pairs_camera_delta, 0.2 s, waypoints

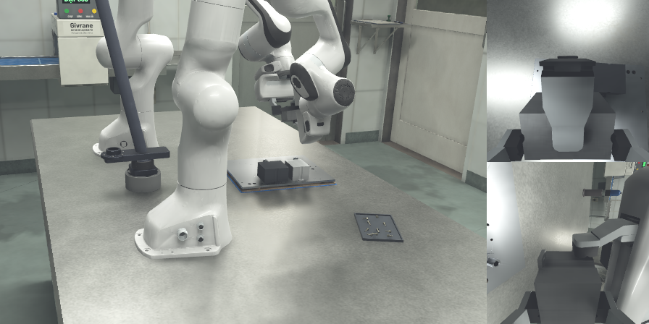R 157 -148 1676, -35 10 93, -12 -99 6, 42. L 145 -162 1703, 19 95 -25, -93 9 -36, 73. Camera 591, 3 -95 -32

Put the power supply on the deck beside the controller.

R: position x=+0 y=+0 z=+0 grip=-10 | L: rotation rx=+0.1 ry=-0.1 rz=+0.0 grip=-17
